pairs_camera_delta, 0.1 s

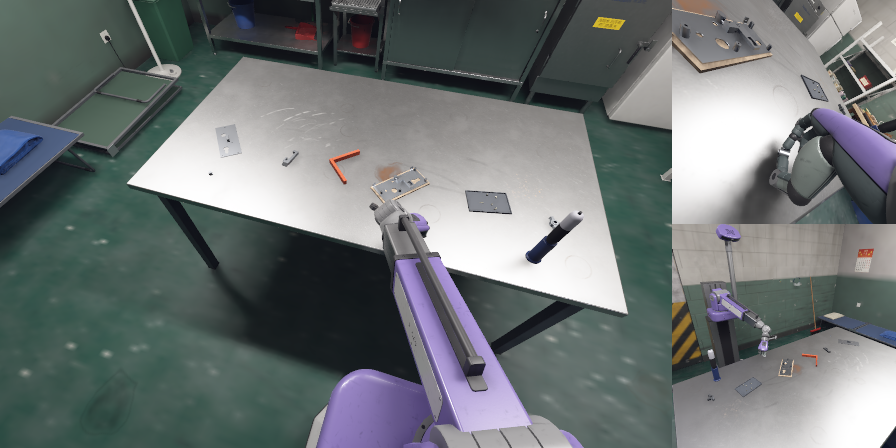R 248 41 1054, 9 64 76, 83 -47 30, 0, tips 18 35 104, 19 60 105, 6 34 78, -8 29 71, -17 31 63. Base. Head 17 55. Camera 894, 0 -57 -82

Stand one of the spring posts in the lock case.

position x=+0 y=+0 z=-1 rotation rx=-6.6 ry=-0.4 rz=-7.6 grip=+1 thumb thumb_x=+0 thumb_y=+1 thumb_z=-1 index index_x=+1 index_y=-4 index_z=-2 middle middle_x=+0 middle_y=+0 middle_z=+1 ring ring_x=+0 ring_y=+0 ring_z=-1 little little_x=+1 little_y=+0 little_z=+0 | base forward=+0 left=+0 turn_left=+0.0
